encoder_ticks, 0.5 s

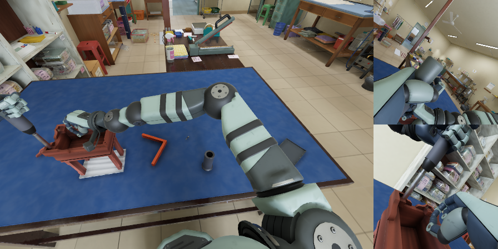R joints 105 6 70 83 6 16 -52, 567 203 968, 23 59 -78, 63 52 58, 0, tips 14 34 90, 16 42 91, 5 37 56, -8 35 50. L joints 137 63 27 92 -41 -40 27, 516 214 1134, -23 -97 4, -97 23 -4, 0, tips 30 -53 86, 17 -31 59, 5 -30 58, -8 -27 53. Torso joints 628. Base. Head -23 48. Camera 124 -30 1360, 62 -26 -74, -38 -92 0
3239,2120,2844,2998,2115,2229,1459,0,14,34,90,16,42,91,5,37,56,-8,35,50,3603,2762,2360,3098,1577,1592,2357,0,30,-53,86,17,-31,59,5,-30,58,-8,-27,53,628,0,0,2048,1791,2594

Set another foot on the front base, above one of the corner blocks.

3240,2121,2844,2999,2116,2230,1459,0,14,35,89,17,40,90,5,37,56,-8,36,49,3614,2760,2356,3105,1591,1593,2365,0,29,-55,85,17,-38,47,5,-39,47,-9,-38,45,627,0,0,2048,1793,2594
